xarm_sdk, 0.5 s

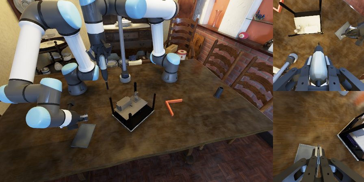R 474 -298 859, -51 31 -80, 10 95 30, 2. L 337 -147 1138, 0 1 -100, 50 -87 -1, 32. Camera 957 -89 1446, -74 15 -66, 20 98 0
right.set_servo_cartesian([474.0, -298.0, 859.3, 159.4, -31.3, -175.2])
right.set_gripper_position(17)
left.set_servo_cartesian([337.5, -147.0, 1138.1, -179.4, -0.1, 29.9])
left.set_gripper_position(322)

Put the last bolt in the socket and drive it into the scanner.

right.set_servo_cartesian([436.2, -273.4, 878.1, 153.1, -48.4, -184.0])
right.set_gripper_position(0)
left.set_servo_cartesian([342.8, -198.8, 1146.4, -179.6, 0.2, 29.9])
left.set_gripper_position(224)
